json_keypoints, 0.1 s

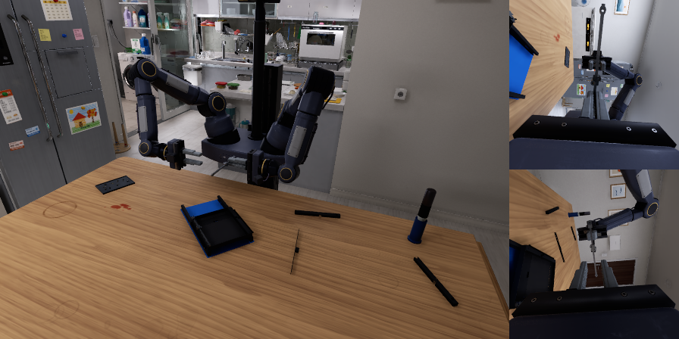R 432 -57 242, 0 100 0, 0 0 100, 25. L 394 63 238, -1 -100 -2, -3 -2 100, 3. Base. Camera 1301 503 723, -83 -32 -46, -37 93 3
{"right": {"points": [431.4, -177.1, 241.6, 432.0, -57.1, 219.1, 431.9, -57.1, 264.4]}, "left": {"points": [395.0, 182.7, 239.7, 393.4, 62.5, 249.3, 394.2, 62.9, 226.0]}, "base": [0.0, 0.0, 0.000]}

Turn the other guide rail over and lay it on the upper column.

{"right": {"points": [431.4, -177.0, 241.4, 432.0, -57.0, 218.9, 431.9, -57.1, 264.2]}, "left": {"points": [391.2, 142.1, 240.1, 391.3, 22.1, 250.6, 391.2, 22.0, 230.5]}}
